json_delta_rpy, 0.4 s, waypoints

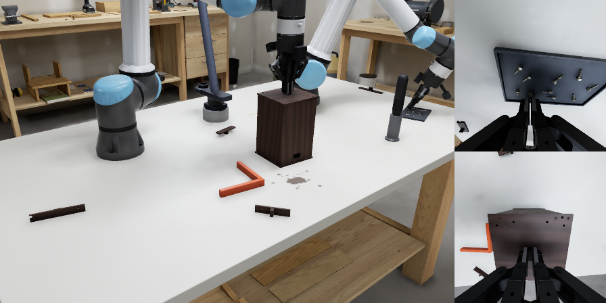R 401 -29 224, 0 2 -100, 9 100 2, 7. L 413 681 31, -40 -18 -90, 42 -91 0, 2. Camera 1212 -871 544, -72 55 -42, 61 79 0

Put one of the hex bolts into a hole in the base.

{"right": {"position": {"x": -2.8, "y": -0.4, "z": -4.0}, "rotation": {"roll": -0.8, "pitch": 0.4, "yaw": 0.0}, "grip": 0.00}, "left": {"position": {"x": 0.3, "y": -0.5, "z": 0.2}, "grip": 0.00}}
